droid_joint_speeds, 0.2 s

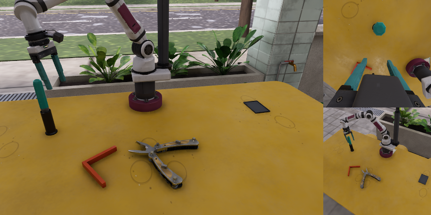R joints 59 27 83 -23 93 31, 225 -340 238, 1 15 -99, -87 49 6, 60. Camera 1041 -95 548, -87 15 -48, 17 99 0

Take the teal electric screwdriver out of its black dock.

[0.25, 0.01, -0.31, -0.30, -0.05, 0.14, 0.26]
